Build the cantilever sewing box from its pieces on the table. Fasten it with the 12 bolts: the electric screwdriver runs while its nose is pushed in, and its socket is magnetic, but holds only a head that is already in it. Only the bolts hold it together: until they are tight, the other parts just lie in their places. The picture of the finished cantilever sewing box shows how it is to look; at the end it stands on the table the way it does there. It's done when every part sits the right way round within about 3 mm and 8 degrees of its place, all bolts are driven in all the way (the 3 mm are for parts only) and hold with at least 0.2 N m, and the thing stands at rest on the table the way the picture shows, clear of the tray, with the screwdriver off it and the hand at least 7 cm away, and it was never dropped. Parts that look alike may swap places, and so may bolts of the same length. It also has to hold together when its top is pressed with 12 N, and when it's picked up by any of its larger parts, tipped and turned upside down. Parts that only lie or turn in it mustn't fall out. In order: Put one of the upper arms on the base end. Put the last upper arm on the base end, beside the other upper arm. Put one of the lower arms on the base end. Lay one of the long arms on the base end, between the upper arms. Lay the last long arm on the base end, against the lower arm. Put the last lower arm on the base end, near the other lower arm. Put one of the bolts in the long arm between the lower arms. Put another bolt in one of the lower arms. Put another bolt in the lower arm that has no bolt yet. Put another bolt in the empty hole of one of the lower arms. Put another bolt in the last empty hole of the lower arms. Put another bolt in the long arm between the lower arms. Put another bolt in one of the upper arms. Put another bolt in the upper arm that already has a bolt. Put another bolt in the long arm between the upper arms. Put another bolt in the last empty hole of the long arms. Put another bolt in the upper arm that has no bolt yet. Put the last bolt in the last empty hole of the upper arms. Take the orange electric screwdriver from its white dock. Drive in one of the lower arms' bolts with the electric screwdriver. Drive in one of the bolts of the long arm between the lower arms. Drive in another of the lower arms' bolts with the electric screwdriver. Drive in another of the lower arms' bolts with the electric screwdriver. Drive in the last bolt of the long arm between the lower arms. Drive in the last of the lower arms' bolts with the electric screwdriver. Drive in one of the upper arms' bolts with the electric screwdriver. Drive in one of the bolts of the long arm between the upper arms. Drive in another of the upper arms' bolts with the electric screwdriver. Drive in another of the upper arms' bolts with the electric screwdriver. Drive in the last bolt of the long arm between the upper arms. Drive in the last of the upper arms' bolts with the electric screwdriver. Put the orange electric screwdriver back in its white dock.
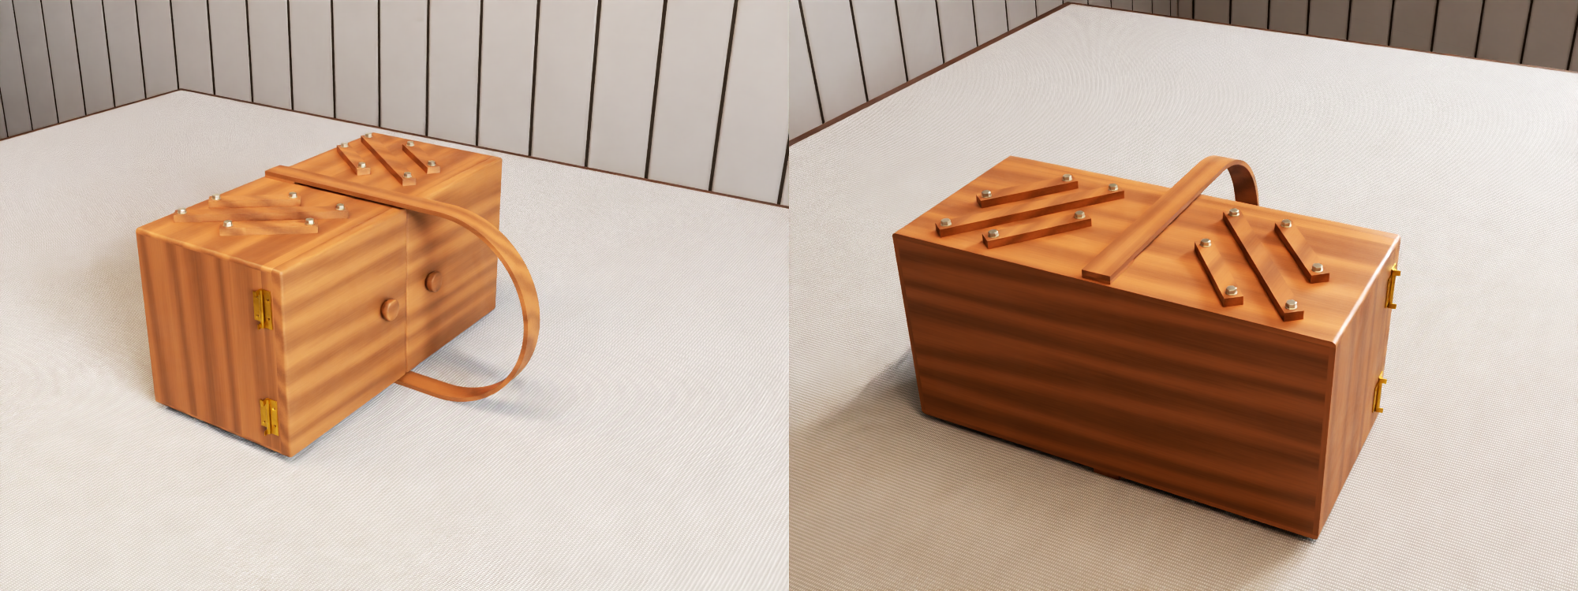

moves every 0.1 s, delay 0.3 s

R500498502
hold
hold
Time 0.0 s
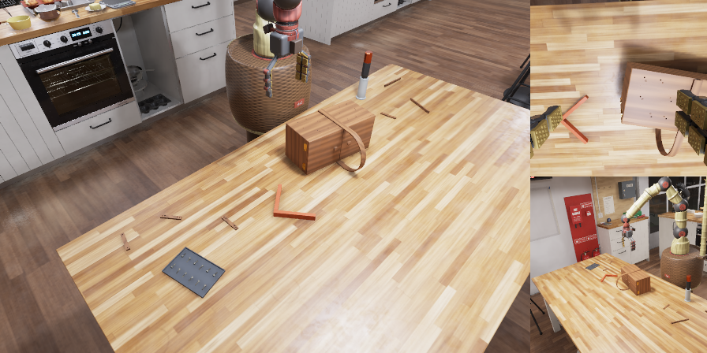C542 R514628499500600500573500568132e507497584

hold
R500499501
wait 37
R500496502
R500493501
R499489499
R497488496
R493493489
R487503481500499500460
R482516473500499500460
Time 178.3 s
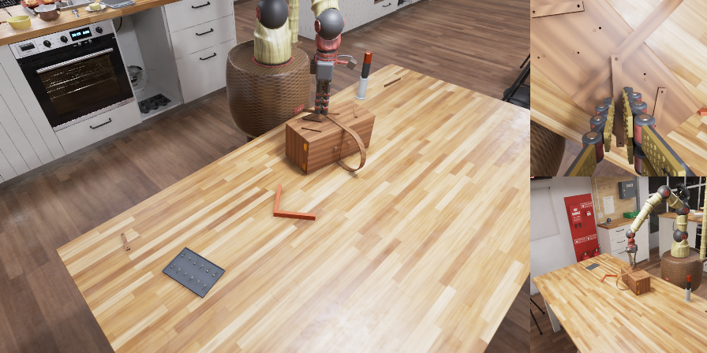C542 R544653511500600501476501403011e518512581

R498506500
hold
hold
hold
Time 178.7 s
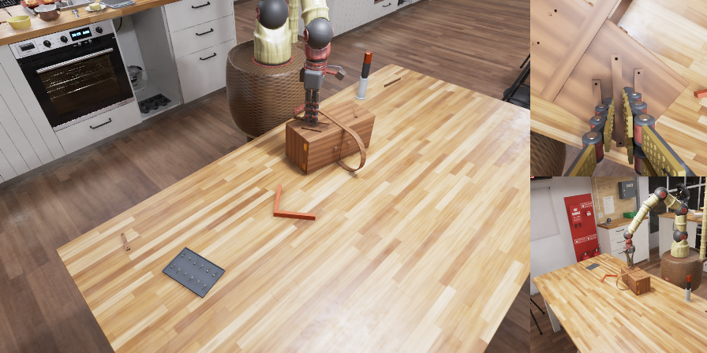C542 R537658506499600501465501406011e517514576

hold
hold
hold
hold
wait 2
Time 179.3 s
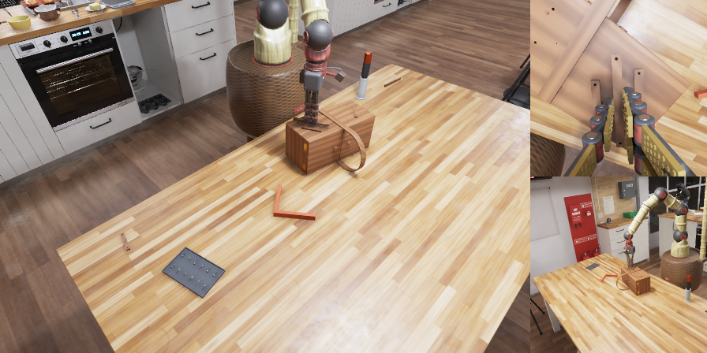C542 R537658506499600501465500406011e517514575

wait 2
R500499501
R501501501
R502503501
R502504501
R501503501
R500502501
R500501501
R500501501
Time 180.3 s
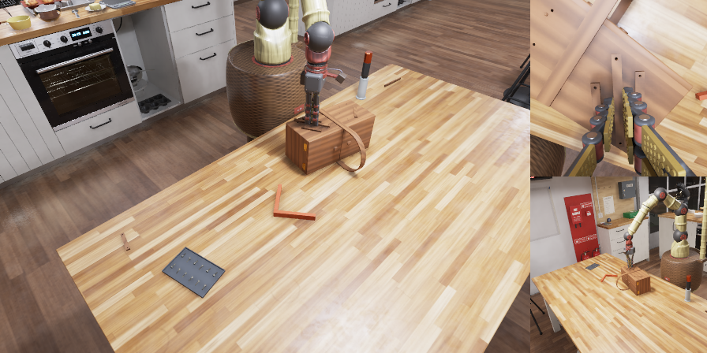C542 R538660506499600501465500406011e517515574

R500502501
hold
hold
R501502501
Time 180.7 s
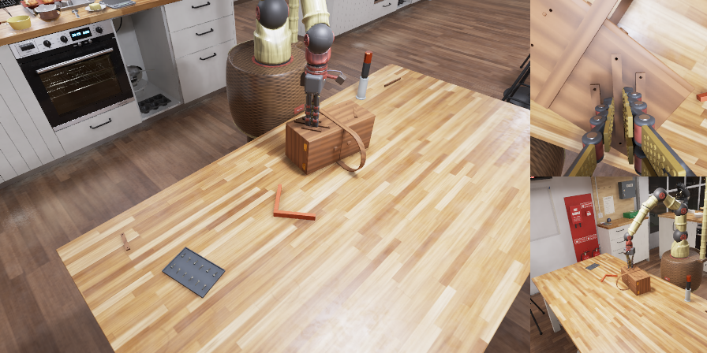C542 R538661506499600501465500406011e517515574

hold
R500499501
hold
hold
hold
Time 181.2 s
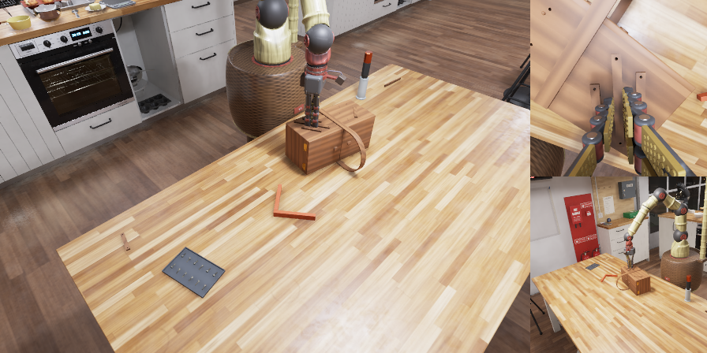C542 R538661506499600501465500406011e518516573

hold
hold
hold
R501499501500500500514
R501499501500500500508
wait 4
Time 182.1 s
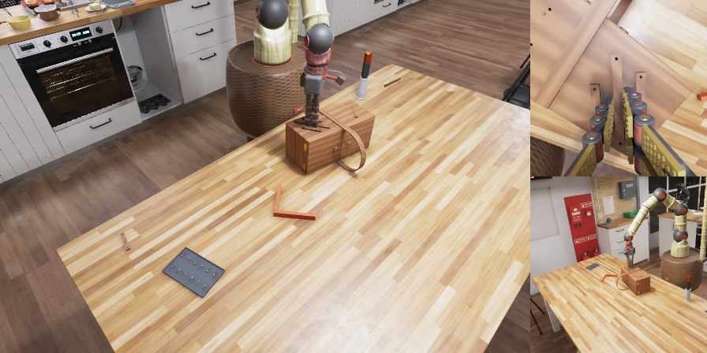C542 R538661506499600501465500406011e518516574

R499498501
hold
hold
hold
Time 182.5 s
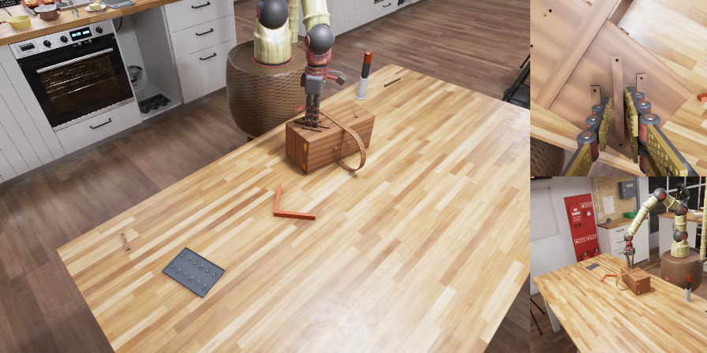C542 R538661506499600501465500406019e518516574

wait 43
R500497501
R500494501
R501490502
R502485505500499500500
R506482511500498500500
R514481519500497500500
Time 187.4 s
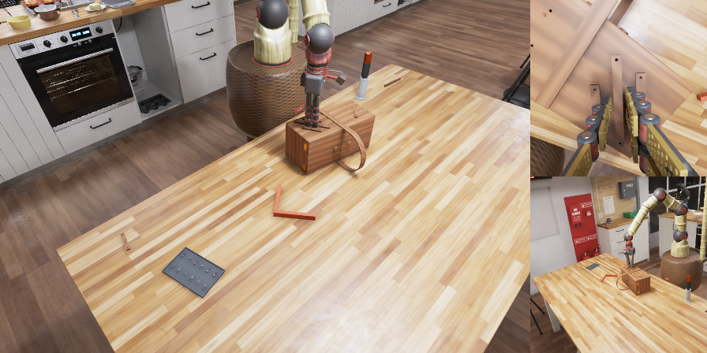C542 R538661506499600501465500406019e517515574

R523483528500495500540
R529486538500493500540
R533489544500492500540
R537491548501491500540
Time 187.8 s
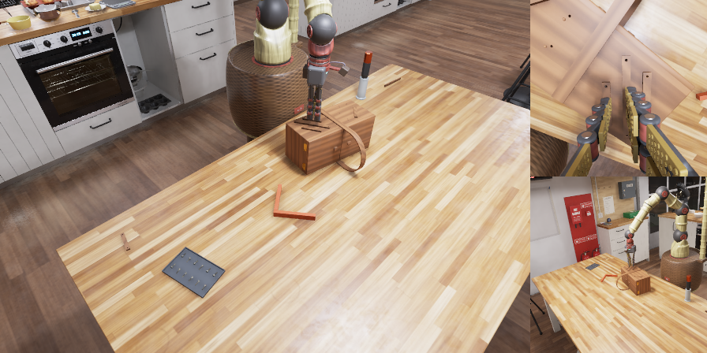C542 R541655509499600501468500405019e517512580

R539492548501491500540
R540493546501491499540
R540493543501491499538
R540491541502491499500
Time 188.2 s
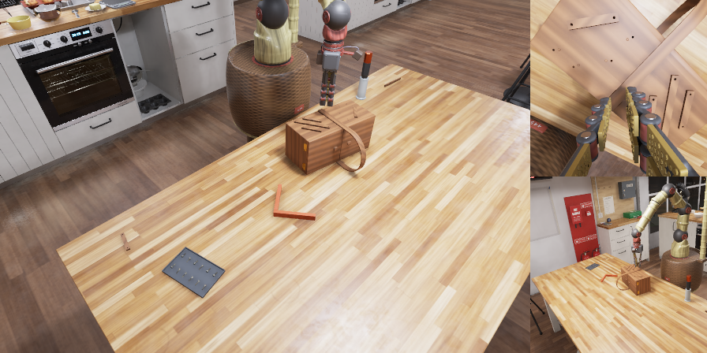C542 R554650526498600500478499402023e519508592

R539490540502491499500
R539491541501491499500
R537493544501491499500
R536494546501492499500
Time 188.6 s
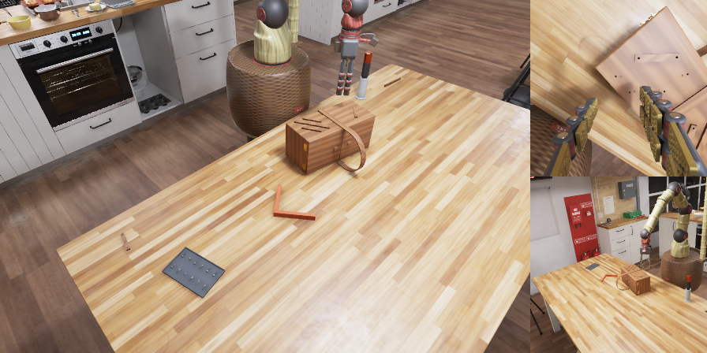C542 R572647545498600500492499400064e521506602

R534493547502492499500
R532492548502491499500
R530491549502491499500
R529492551501491499500
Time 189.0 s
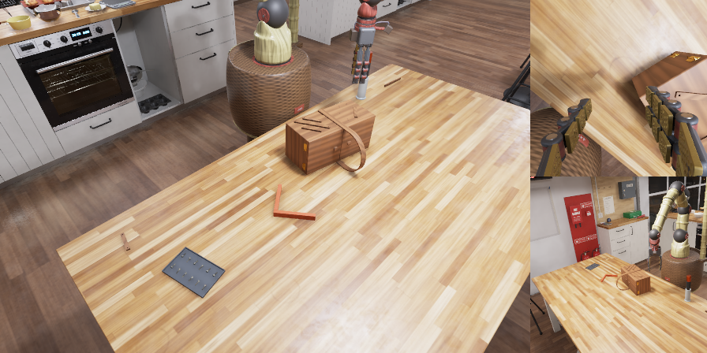C542 R587645563497600499504499400070e523505607

R530493551501491499500
R532494549502491499500
R534494547502491499500
R536494546502491499500
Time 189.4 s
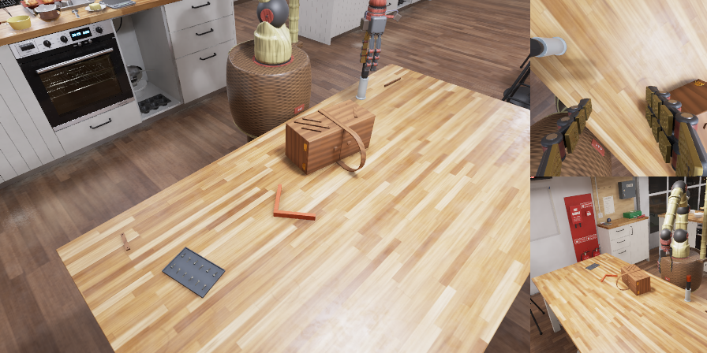C542 R598642580497600499515499401070e525505610

R537494546502492499500
R537495546501492499500
R534500545501492499500
R532510542501491499500
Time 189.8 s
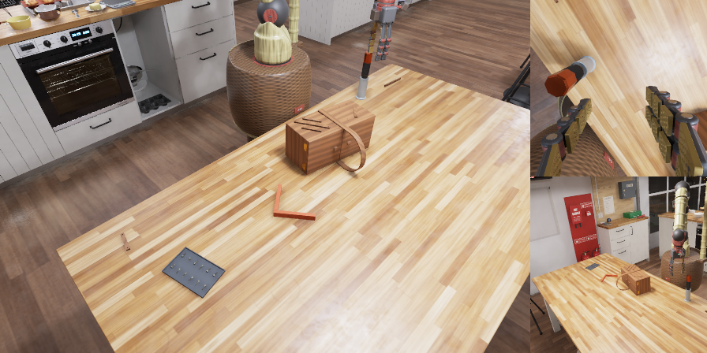C542 R611640600498600499527499404070e531506614

R531520539502492499500
R530530537501493499500
R529536536501494499500
R527540535501493499500
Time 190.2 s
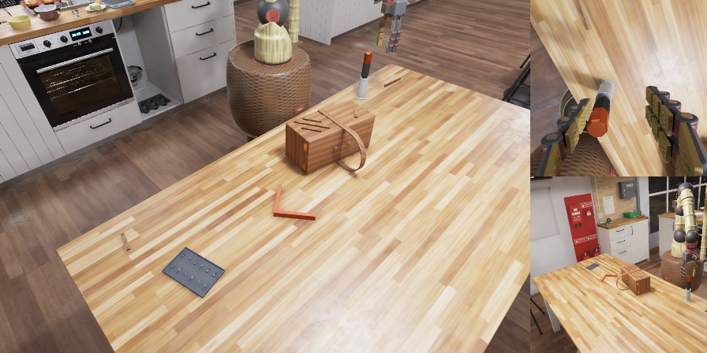C542 R626641618498600498538499408070e542509618

R526540534501493499500
R526540534501494499500
R526540534501494499500
R527541533501494499500
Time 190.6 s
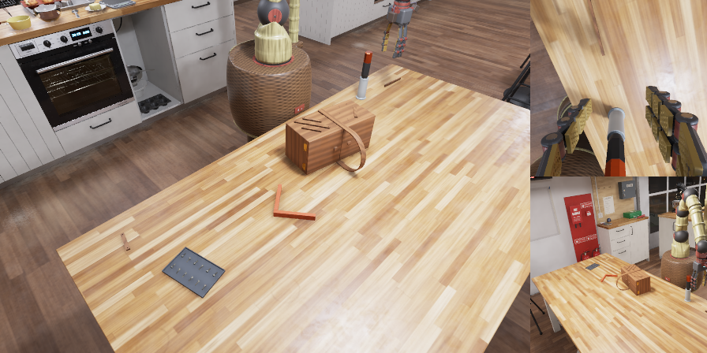C542 R638655632498600499547500412070e559518624

R526541530501494499500
R524540527501494498500
R519536521501495498500
R511529514
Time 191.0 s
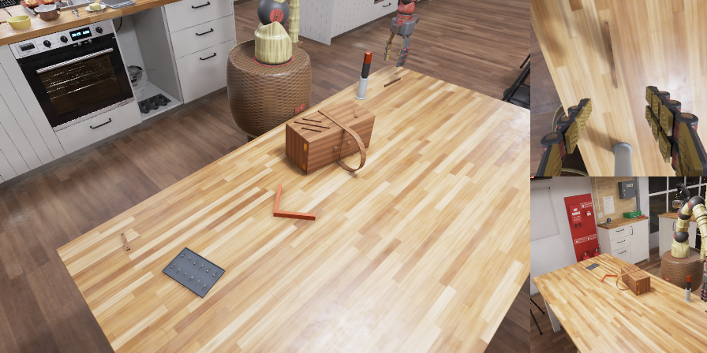C542 R648671646497600499555500416070e574530632

R505520508
R501513504500499499500
R500507502
hold
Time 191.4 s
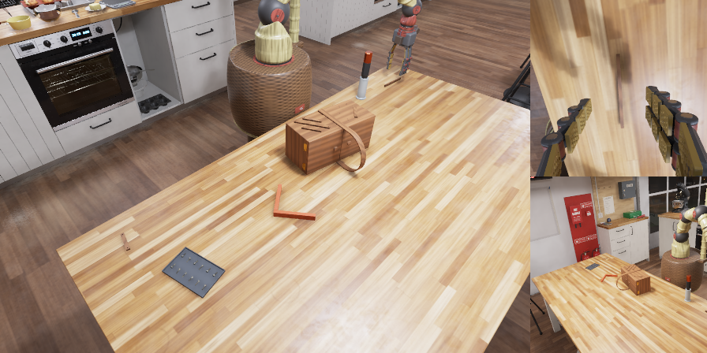C542 R657686655498600499560501420070e585543638

hold
hold
hold
hold
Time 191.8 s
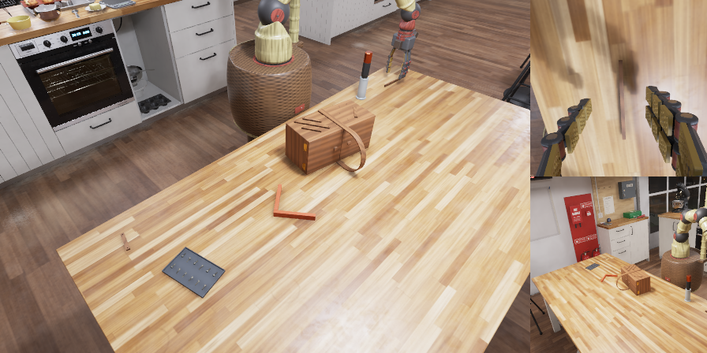C542 R657690656498600499561500421070e586546639

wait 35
R499498499
R501499495
R504499489
R508499480
R512499471501500500460
R517500462
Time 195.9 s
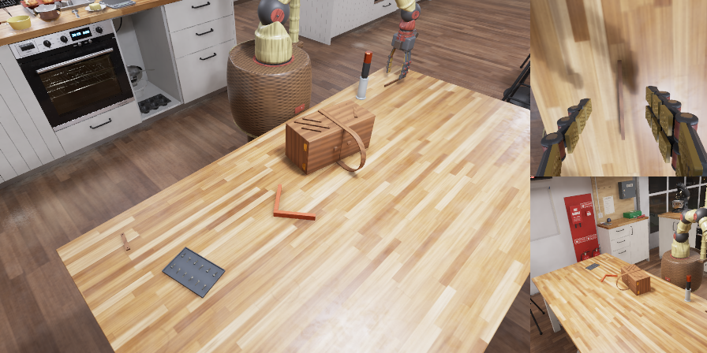C542 R657691656498600499561500421070e587546638

R520500457
R519500460499499499500
R515500467
R510498478
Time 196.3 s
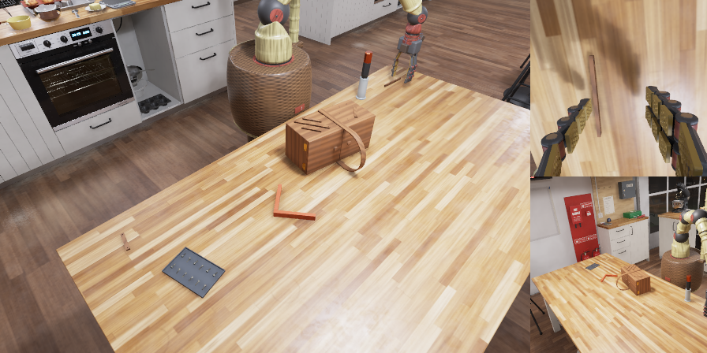C542 R663691645498600500561501421070e590548632

R504498486
R501498494
hold
R499498500500500500500
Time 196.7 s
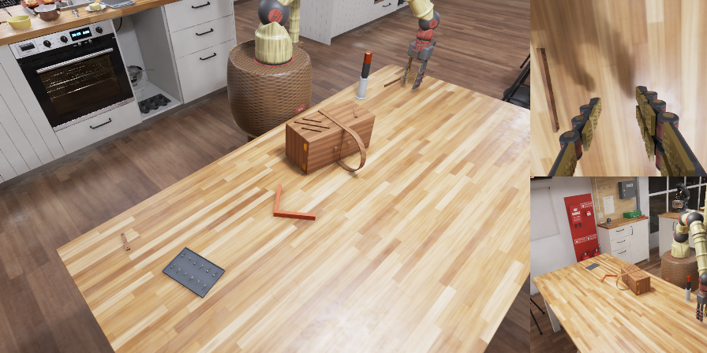C542 R670692631498600500562501421040e593551625

hold
hold
hold
hold
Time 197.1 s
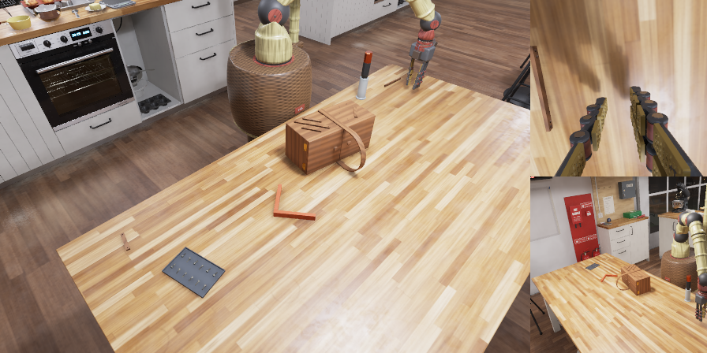C542 R670692629499600499562500421030e593551624

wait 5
R498498500
R495498505
R491499511
R486500519
R483501525
R480502530
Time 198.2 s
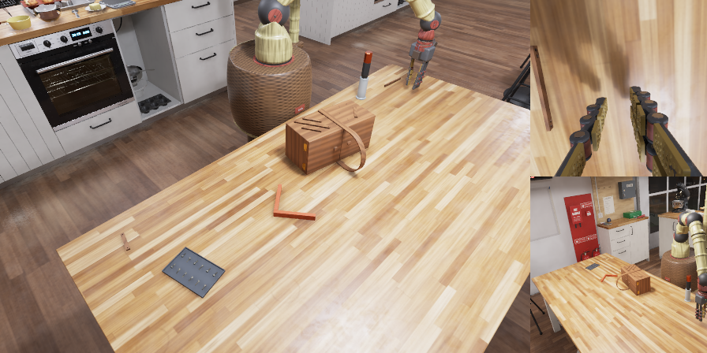C542 R670692630499600500562501421030e593551624

R478502531
R479502530
R481503529
R486505521
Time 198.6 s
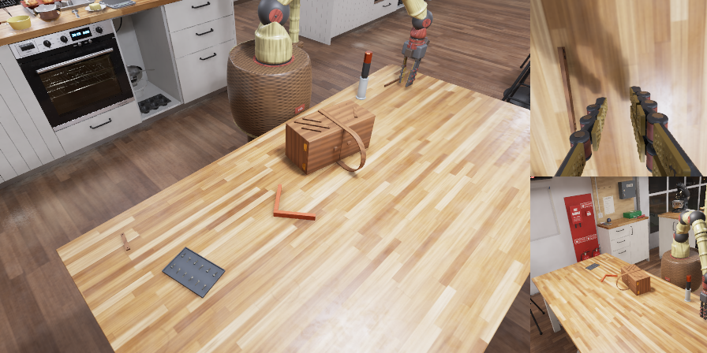C542 R664693639499600499562500421030e591549630

R492507512
R499506502
R503503496
R504500493
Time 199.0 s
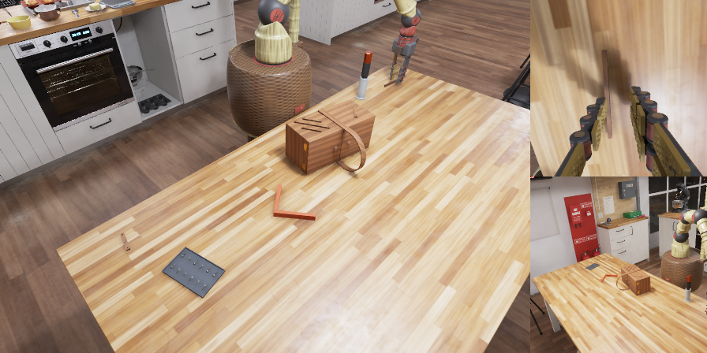C542 R657695650499600499562500421030e588548636

R503499493
R501499495
R500498497
R497498500
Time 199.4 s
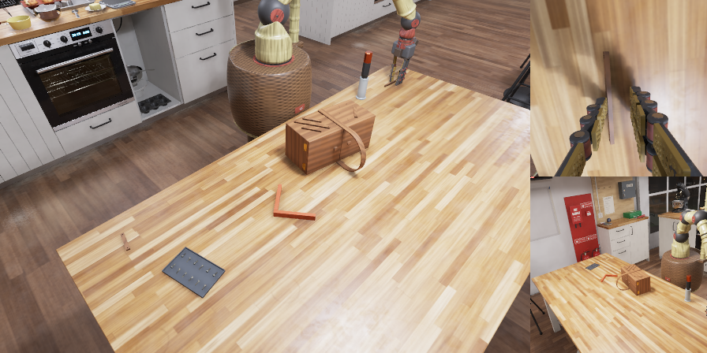C542 R657697650499600499562500421030e589550636

R496498503
R495498505
R495497506
R496497505
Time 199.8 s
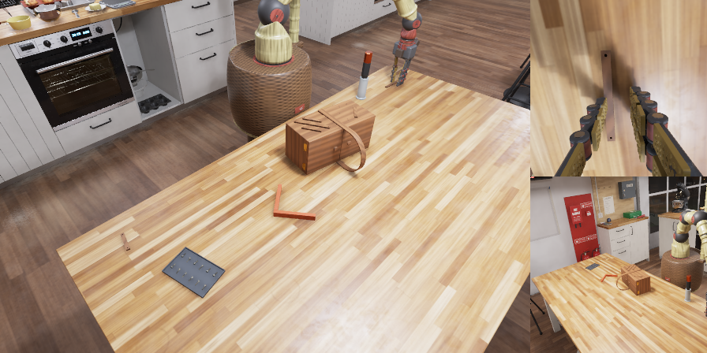C542 R658697649499600500562501421030e590550635

hold
hold
hold
hold
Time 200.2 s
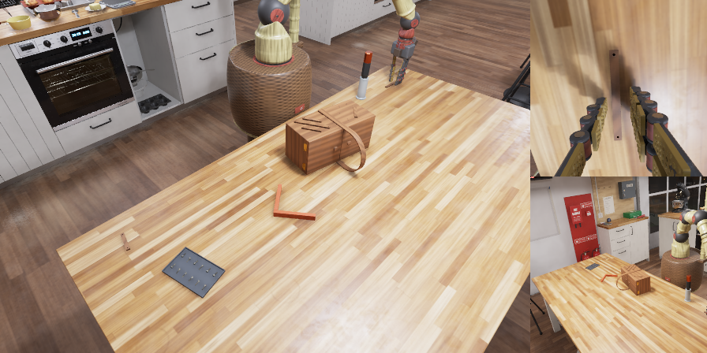C542 R656697651499600499562500421030e589549636

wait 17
R499499501
R499500502
R499501502
R499502502
R498502501
R498502500
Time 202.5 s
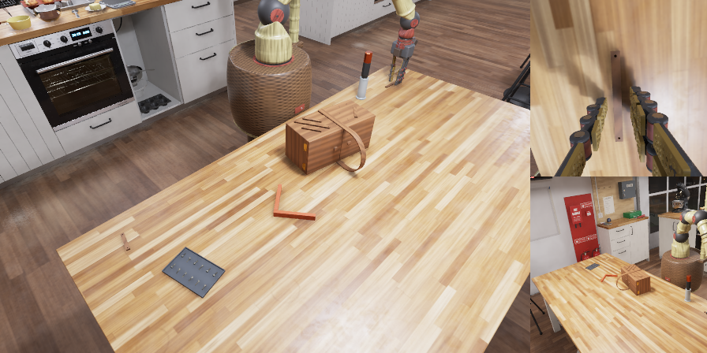C542 R657698651499600499562500421030e589549636

R499501500
R499501500
R499501500
R498498500
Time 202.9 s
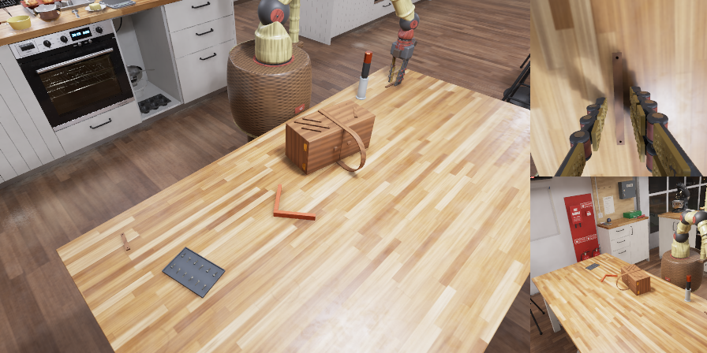C542 R657699652499600499562500421030e589550637

hold
hold
hold
hold
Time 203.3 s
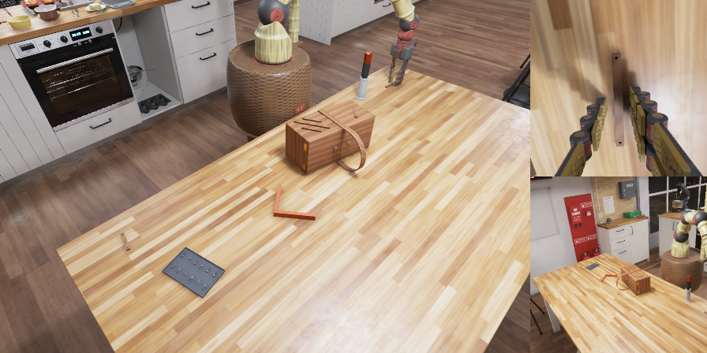C542 R657699652499600499562500421030e590551637

R499498500
R499498500500500500470
hold
hold
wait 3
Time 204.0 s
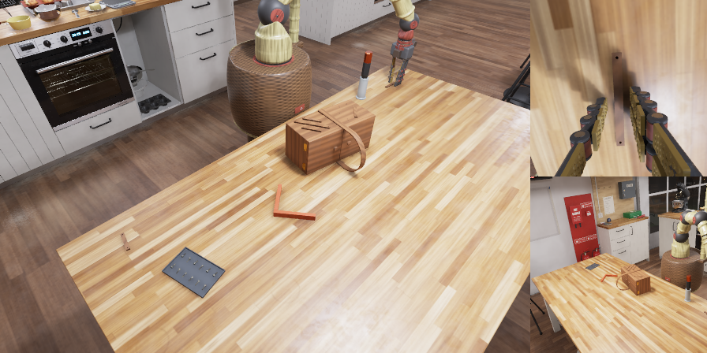C542 R657699652498600499562501421022e590551637

hold
hold
hold
hold
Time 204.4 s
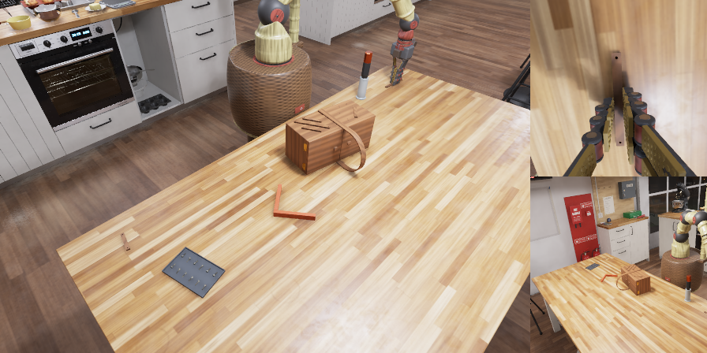C542 R657699652499600499562500421011e590551637

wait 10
R499497500
R499495500
R498490500
R496483497
R494476493500499500500
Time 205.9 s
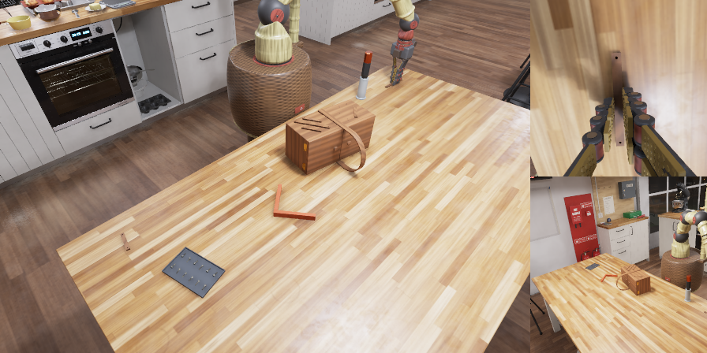C542 R657699652498600499562501421011e590551637

R490469486500498500500
R485465480500496500500
R480461472500495500500
R477458467500494501500
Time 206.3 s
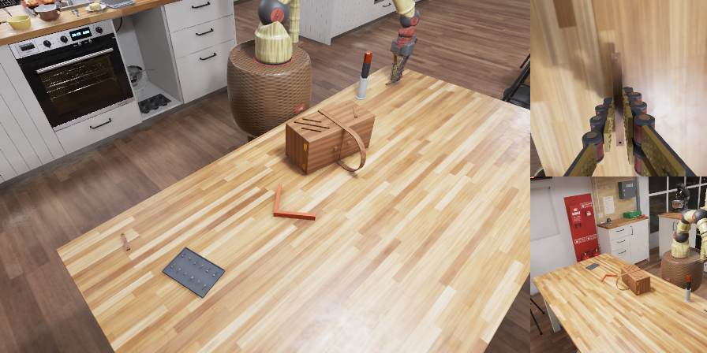C542 R656694650499600500562500421011e587546636

R477456465499494501500
R478455466499494501500
R477455467499494501500
R476455467500494501500
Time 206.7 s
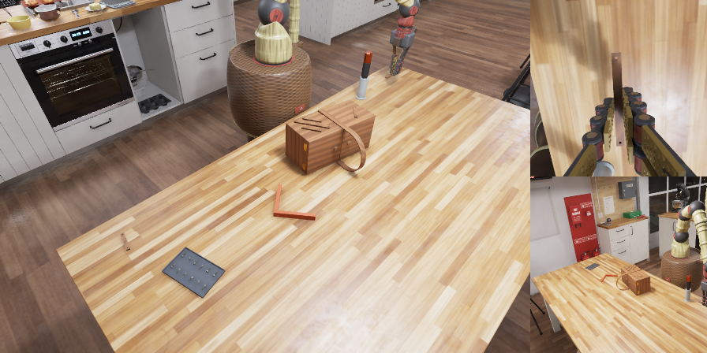C542 R649679640500600500567500426011e577534629

R475455467499494501500
R474457466499494501500
R473462465499494501500
R472469462500493501500
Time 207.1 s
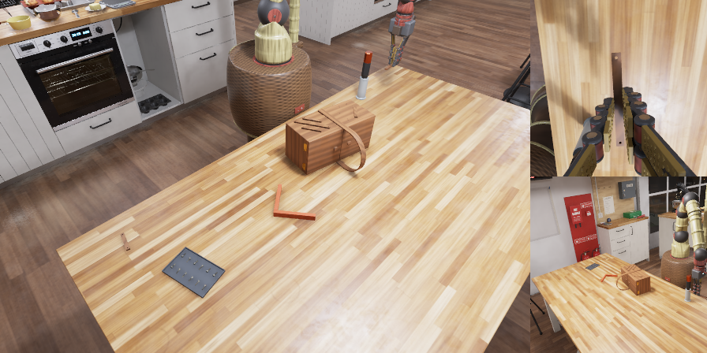C542 R640662627500600500573500432011e563521622

R471480459499492501500
R469490456499492501500
R466499454499492501500
R465504452499492501500
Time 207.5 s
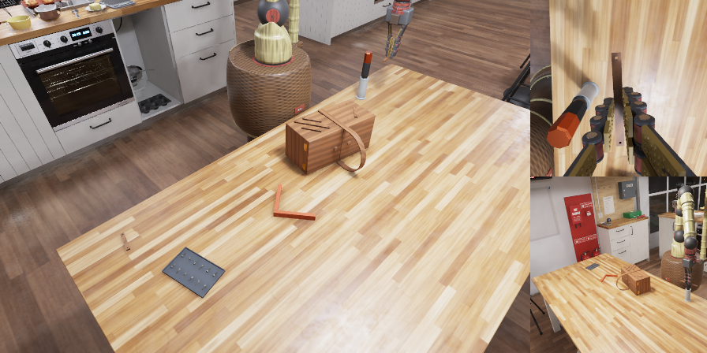C542 R630647612500600500579500438011e548512616

R466507451499491501500
R467507451499491501500
R465505451499491501500
R464503451499491500500
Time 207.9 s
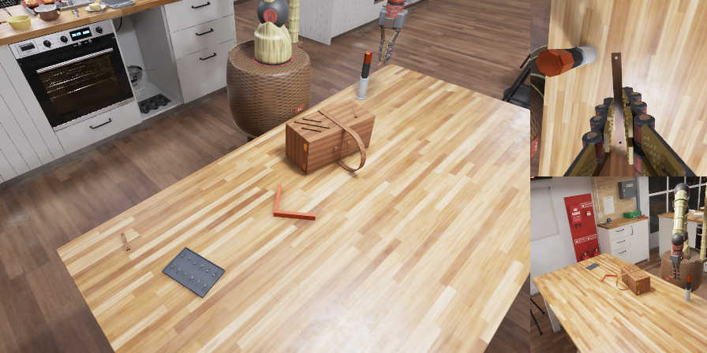C542 R617645594500600500585501447011e539509611

R464501452499491500500
R465501453498492500500
R466501453498492501500
R467502452499491501500
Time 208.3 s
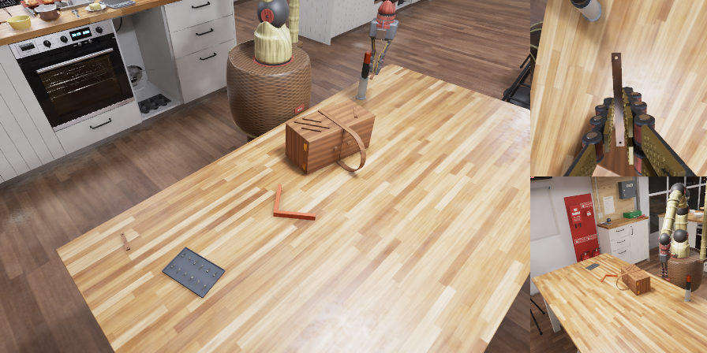C542 R604648574499600501591501458011e534508605

R468503451499491501500
R467505450499491501500
R468504451499491501500
R470503453499492501500
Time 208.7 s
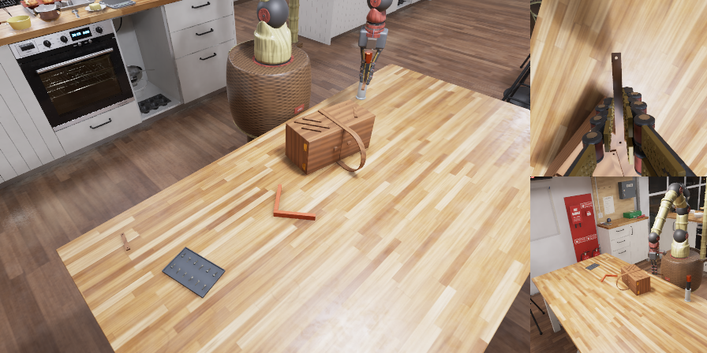C542 R591649556500600501595500469011e530508600

R474506459498493500500
R478512467498494500500
R485514478498496501500
R490513488499498501500
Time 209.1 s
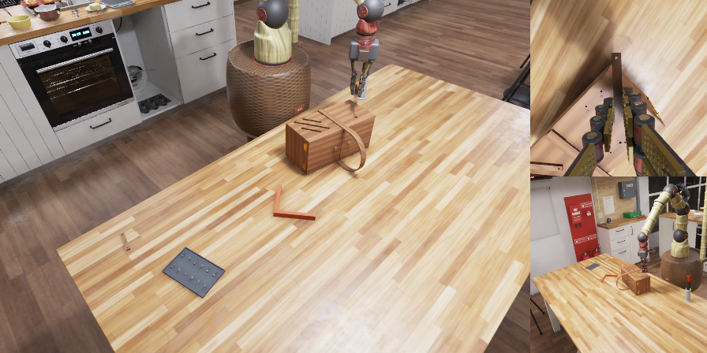C542 R579651536500600501598500481011e528509591

R495510496
R498507500
hold
hold
